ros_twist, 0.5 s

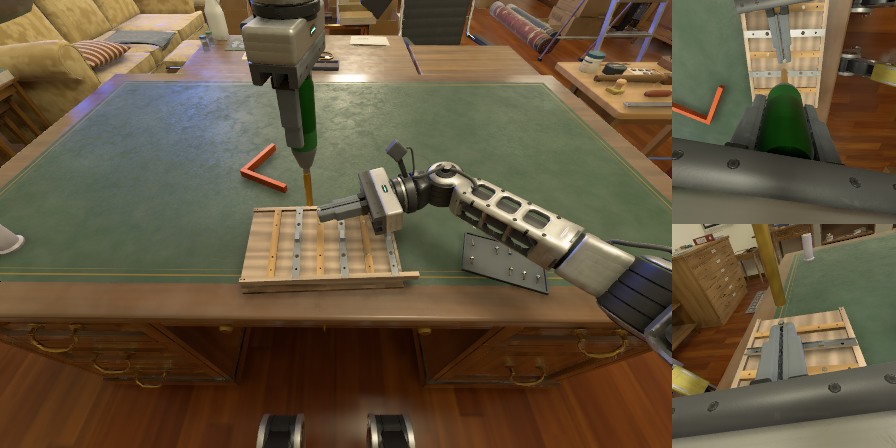R 441 18 104, -17 97 -16, 99 17 0, 2. L 441 45 268, -1 -1 -100, -98 21 1, 38. Base. Head 0 50. Camera 117 0 461, 64 0 -77, 0 -100 0

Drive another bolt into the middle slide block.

right_twist: {linear: {x: 0.000, y: 0.000, z: 0.000}, angular: {x: 0.00, y: 0.00, z: 0.00}}
right_gripper: {position: 0.000}
left_twist: {linear: {x: -0.004, y: -0.022, z: -0.009}, angular: {x: 0.00, y: 0.00, z: 0.00}}
left_gripper: {position: 0.000}
cmd_vel: {linear: {x: 0.000, y: 0.000}, angular: {z: 0.000}}
head: {pan: 0.00, tilt: 0.00}
